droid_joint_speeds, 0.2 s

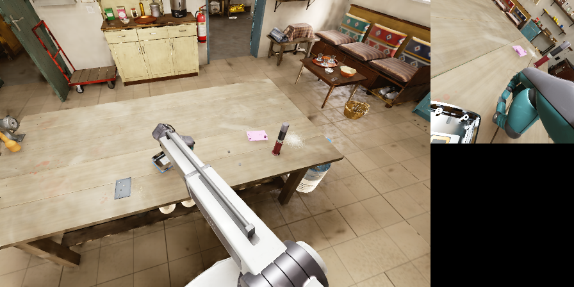R joints -17 78 247 -37 -84 102, 768 105 75, 0 -1 -100, 19 -98 1, 0, tips 18 36 104, 19 58 103, 7 33 75, -8 29 68, -17 31 60. Torso joints 685. Base. Camera 31 150 904, 65 -19 -73, -27 -96 0

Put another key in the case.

[-0.27, 0.02, 0.050, 0.00, 0.06, -0.10, 1.00, 0.000, 0.000, 0.000, 0.000, 0.000, 0.000, 0.000, 0.000, 0.000, 0.000, 0.000, 0.000, 0.000, 0.000, 0.000, 0.000, 0.000, 0.000, 0.00]
